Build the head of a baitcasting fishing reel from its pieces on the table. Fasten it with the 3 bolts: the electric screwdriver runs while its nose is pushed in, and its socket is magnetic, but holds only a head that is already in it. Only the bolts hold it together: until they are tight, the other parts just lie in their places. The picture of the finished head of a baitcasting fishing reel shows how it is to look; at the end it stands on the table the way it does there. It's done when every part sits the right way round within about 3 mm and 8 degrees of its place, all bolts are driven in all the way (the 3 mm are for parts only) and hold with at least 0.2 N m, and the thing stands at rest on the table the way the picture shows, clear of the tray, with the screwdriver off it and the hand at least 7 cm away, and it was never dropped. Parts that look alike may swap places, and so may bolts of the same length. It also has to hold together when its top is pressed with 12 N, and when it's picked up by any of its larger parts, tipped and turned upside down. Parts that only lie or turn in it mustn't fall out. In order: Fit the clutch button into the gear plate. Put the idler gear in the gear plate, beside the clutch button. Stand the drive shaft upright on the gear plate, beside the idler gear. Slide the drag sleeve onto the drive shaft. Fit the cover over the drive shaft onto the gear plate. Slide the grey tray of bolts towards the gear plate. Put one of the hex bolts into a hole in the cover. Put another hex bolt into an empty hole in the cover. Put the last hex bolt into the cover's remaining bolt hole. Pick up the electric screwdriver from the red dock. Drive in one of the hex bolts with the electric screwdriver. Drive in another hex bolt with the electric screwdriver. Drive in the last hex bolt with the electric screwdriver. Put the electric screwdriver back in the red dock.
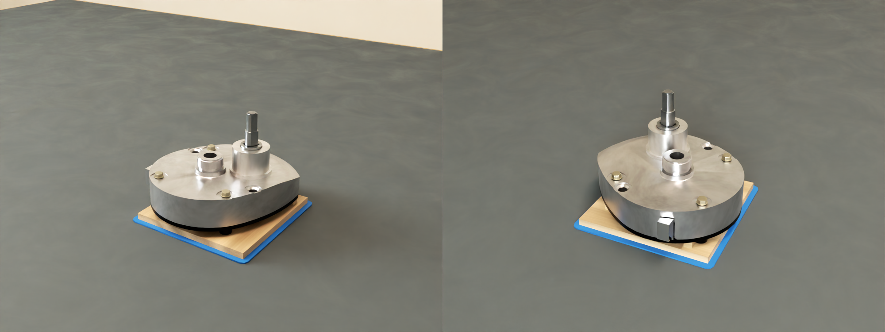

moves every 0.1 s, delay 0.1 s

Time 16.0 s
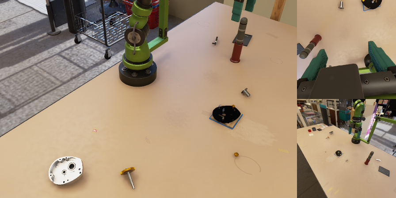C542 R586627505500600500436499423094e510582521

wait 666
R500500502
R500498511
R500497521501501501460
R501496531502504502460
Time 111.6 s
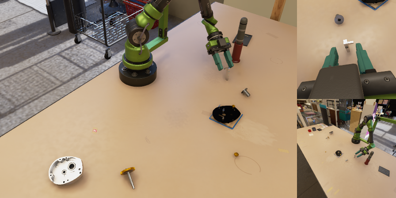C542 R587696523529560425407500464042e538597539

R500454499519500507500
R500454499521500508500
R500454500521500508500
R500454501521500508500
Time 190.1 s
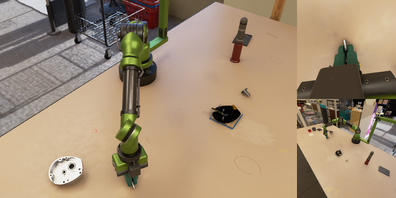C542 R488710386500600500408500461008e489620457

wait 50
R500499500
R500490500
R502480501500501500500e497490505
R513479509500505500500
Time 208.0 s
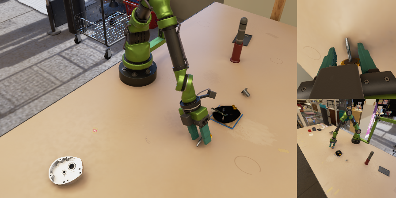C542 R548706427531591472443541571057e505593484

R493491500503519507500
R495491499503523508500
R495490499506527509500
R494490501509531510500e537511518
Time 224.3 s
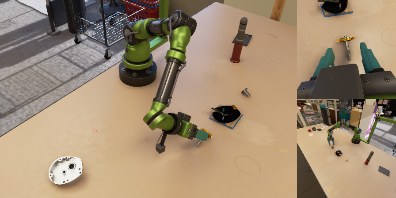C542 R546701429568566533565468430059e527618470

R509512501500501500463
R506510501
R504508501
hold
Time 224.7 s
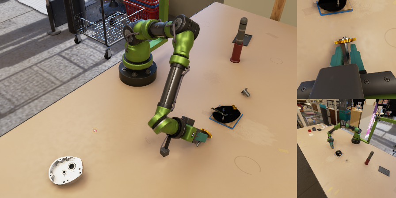C542 R549706429568566533564469430020e530622470

hold
R500500500500500500484
hold
hold
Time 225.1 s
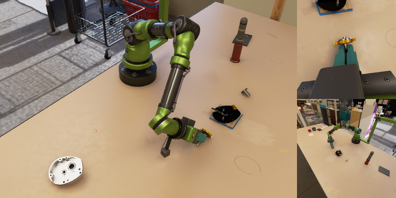C542 R550706429568566532564468430007e531622470

hold
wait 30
R500492500
R500482500
R499475505498493499500
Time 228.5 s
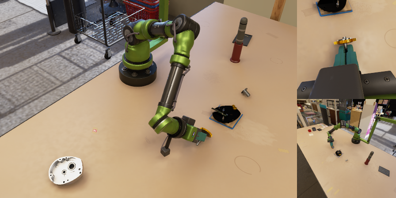C542 R550704429568566532564469430007e530622470

R498475514495484498500
R497480518492477497500
R496487518491471495500
R495491517492468494500
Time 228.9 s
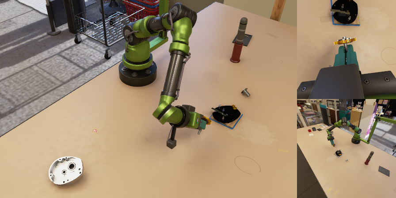C542 R549695435560567544579461453007e528614474

R495493517492467493500
R495494516492467492500
R494493516493468492500
R494493515495468491500
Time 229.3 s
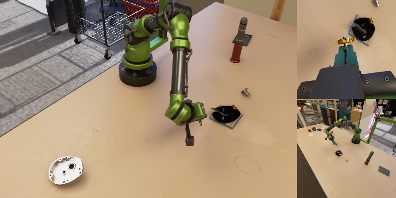C542 R546692443540568561586448501007e524611473

R495494515496468490500
R496494515497468489500
R496495515498467489500
R497495515499467489500
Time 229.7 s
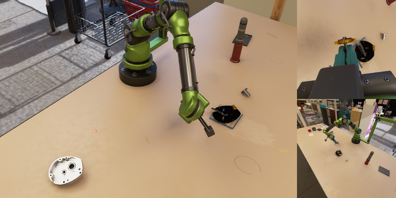C542 R544689449518568571565437543007e522609473

R499495515500468489500
R500495515501468488500
R501495514502468488500
R502496513503468489500
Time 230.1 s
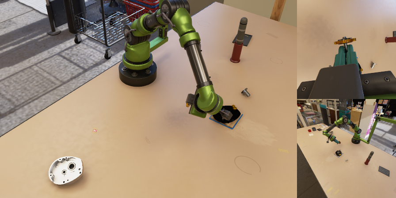C542 R543687456493567574524429566007e522608475

R503497513505468489500
R504497513506468489500
R505498512507469489500
R506498510508469489500
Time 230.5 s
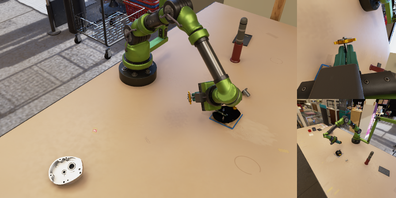C542 R545685461468565569479424562007e524608476

R507499509509469490500
R508499509510469491500
R509499509511468491500
R509499507512469492500
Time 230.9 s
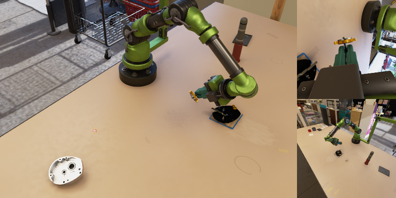C542 R548685465447562558444423531007e529610478

R510500506513469493500
R511500505514469494500
R512501504514469495500
R513501503515470495500
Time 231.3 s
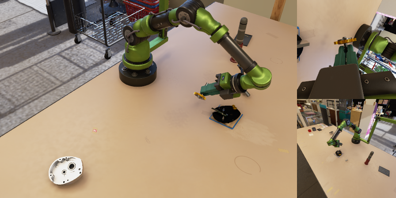C542 R553685468429559540432428485007e535613481

R513501502516470497500
R514501500516470498500
R515502499516470499500
R516502497516470501500
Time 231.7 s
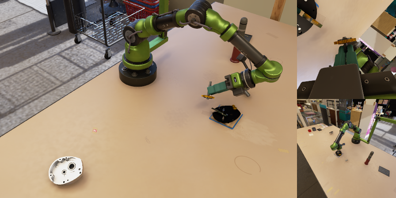C542 R559685468418555518447440440007e543616486

R516502496517470502500
R516502494517470504500
R516503493517471505500
R517503492517471506500
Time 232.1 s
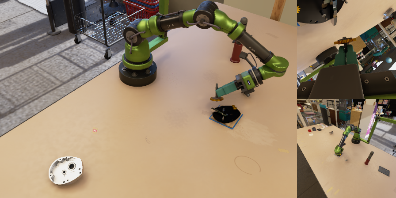C542 R566686466414550493484458411007e551621494

R518504491517471508500e510510511
R518504491516473509500
R518505492515474510500
R518507491513477509500
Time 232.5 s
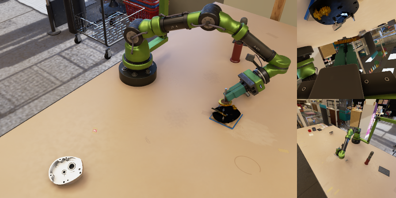C542 R574688462416544468527483405007e556626499

R519511491510482508500
R515514494506489506500
R508516498503495503500
R503511499
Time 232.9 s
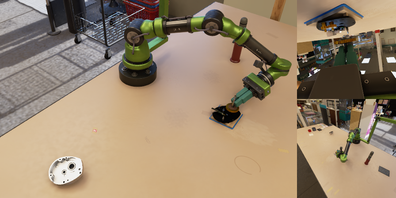C542 R581693459420540455549500413007e560633503

hold
R500501500
hold
hold
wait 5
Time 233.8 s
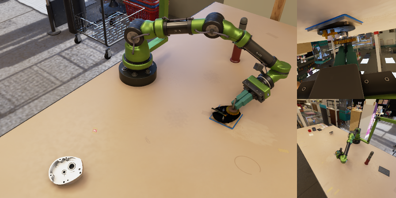C542 R582696459421540455550500413007e561636503

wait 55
R499502501500500499500
R499506501500501499500
R500507500500501499500
R500506500
R500504500
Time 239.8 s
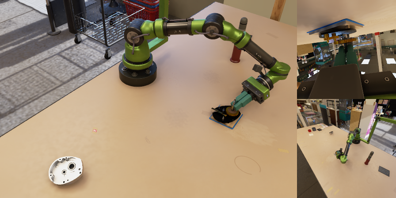C542 R581698459421541455549500413007e561637502

R500503500
hold
hold
R501500501
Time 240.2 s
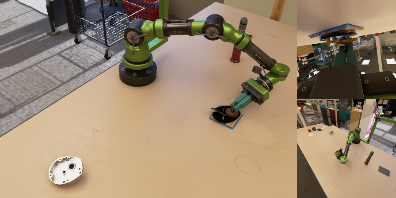C542 R581699459421542455549499413007e561637502

R501501502
hold
hold
hold
